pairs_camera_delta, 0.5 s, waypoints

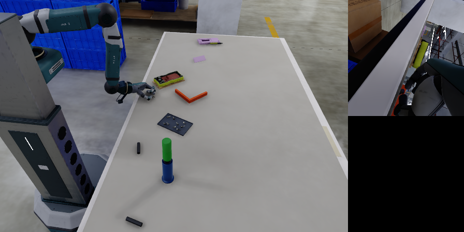R -109 -113 1312, 86 51 4, 37 -67 64, 6, tips 18 31 106, 18 62 107, 7 43 74. Base. Camera 1551, 0 -75 -66

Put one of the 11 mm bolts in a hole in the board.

position x=+0 y=+3 z=+3 grip=-2 thumb thumb_x=+0 thumb_y=+1 thumb_z=+1 index index_x=+0 index_y=-2 index_z=+1 middle middle_x=+0 middle_y=+0 middle_z=+0 | base forward=+0 left=+0 turn_left=+0.0
